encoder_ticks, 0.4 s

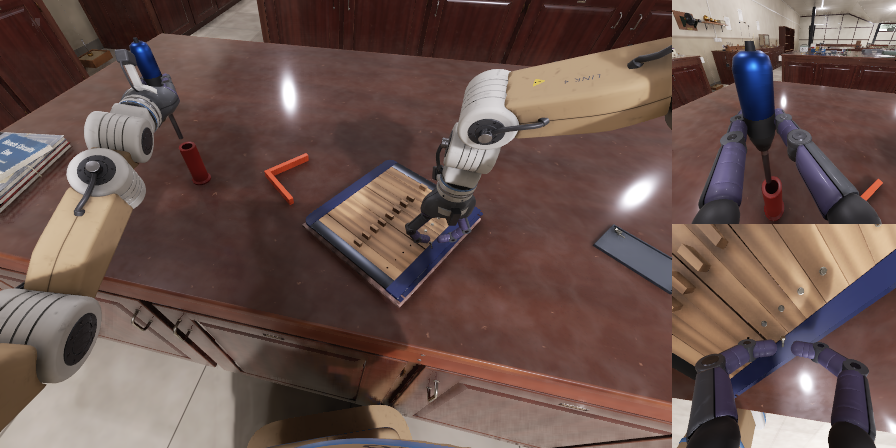R joints 106 24 -127 87 -59 13 -110, 443 -263 38, 0 0 -100, -12 -99 0, 14, tips 0 -16 130, 0 15 131. L joints 50 5 -17 67 5 -29 106, 754 237 264, 99 -3 -10, -3 -100 4, 25, tips 0 -8 150, 0 -49 156. Torso joints 439. Base. Head -8 50. Camera 105 -11 543, 63 -9 -77, -14 -99 0
3249,2327,597,3040,1382,2198,792,14,0,-16,130,0,15,131,2614,2105,1853,2809,2107,1716,3257,25,0,-8,150,0,-49,156,439,0,0,2048,1956,2618

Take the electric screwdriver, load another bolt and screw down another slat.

3249,2327,597,3040,1382,2198,792,14,0,-16,130,0,15,131,2598,2098,1849,2766,2116,1768,3249,10,1,-62,101,0,26,139,439,0,0,2048,1957,2618
